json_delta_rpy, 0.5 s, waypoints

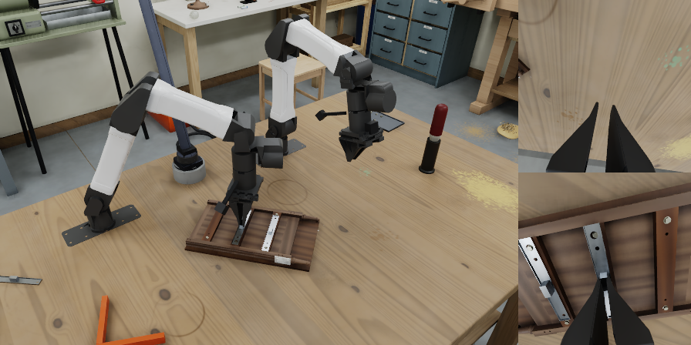R 325 -23 48, -1 1 -100, -76 -65 0, 7. L 351 329 119, 26 -1 -97, 0 100 -1, 16. Camera 1027 -464 782, -67 47 -58, 59 81 -2

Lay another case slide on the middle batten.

{"right": {"position": {"x": 0.9, "y": -0.9, "z": -2.4}, "rotation": {"roll": -0.2, "pitch": -0.3, "yaw": -0.1}, "grip": 0.05}, "left": {"position": {"x": 0.1, "y": 0.0, "z": 0.0}}}
